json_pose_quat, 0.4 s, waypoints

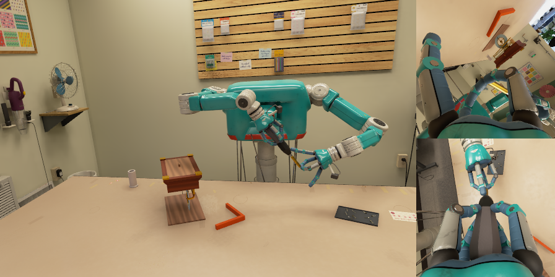R 462 47 295, -3 59 -81, 44 -72 -54, 25, tips 0 -19 122, 20 0 122, 0 19 123, -18 0 122. L 462 137 172, 1 -91 -42, 100 0 1, 0, tips 0 5 111, 88 0 115, 0 -6 111, -88 0 115. Base. Camera 1654 -11 643, -95 -19 -27, -17 98 -7
{"right": {"position": [0.462, 0.047, 0.295], "rotation": [0.305, -0.925, -0.219, -0.057], "gripper": 0.025, "thumb": [0.000, -0.019, 0.122], "index": [0.020, 0.000, 0.122], "middle": [0.000, 0.019, 0.123], "ring": [-0.018, 0.000, 0.122]}, "left": {"position": [0.462, 0.137, 0.172], "rotation": [0.382, 0.597, 0.596, -0.377], "gripper": 0.000, "thumb": [0.000, 0.005, 0.111], "index": [0.088, 0.000, 0.115], "middle": [0.000, -0.006, 0.111], "ring": [-0.088, 0.000, 0.115]}, "base": [0.000, 0.000, 0.000]}

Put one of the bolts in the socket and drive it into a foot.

{"right": {"position": [0.461, 0.041, 0.302], "rotation": [0.307, -0.923, -0.224, -0.059], "gripper": 0.010, "thumb": [0.001, 0.005, 0.108], "index": [-0.014, -0.001, 0.098], "middle": [0.003, -0.017, 0.096], "ring": [0.012, -0.002, 0.102]}, "left": {"position": [0.461, 0.136, 0.173], "thumb": [0.000, 0.004, 0.110], "index": [0.088, 0.000, 0.114], "middle": [0.000, -0.003, 0.109], "ring": [-0.091, 0.000, 0.113]}}
